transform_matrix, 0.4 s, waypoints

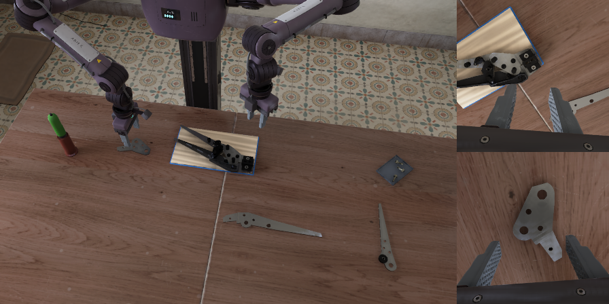R 406 -151 66, -1 0 -100, 100 -9 -1, 76. L 424 292 255, 0 0 -100, 59 81 0, 38. Base. Camera 1206 315 1170, -57 -8 -81, -15 99 1
right matrix: 0.093 0.996 -0.007 0.406 0.996 -0.093 -0.003 -0.151 -0.003 -0.006 -1.000 0.066; gripper: 0.076
left matrix: -0.809 0.588 0.004 0.424 0.588 0.809 0.000 0.292 -0.003 0.002 -1.000 0.255; gripper: 0.038
base: 0.000 0.000 0.000

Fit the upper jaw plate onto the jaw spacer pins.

right matrix: 0.084 0.996 -0.003 0.407 0.996 -0.084 0.006 -0.148 0.005 -0.003 -1.000 0.011
left matrix: -0.809 0.588 0.004 0.425 0.588 0.809 -0.002 0.292 -0.004 0.001 -1.000 0.255
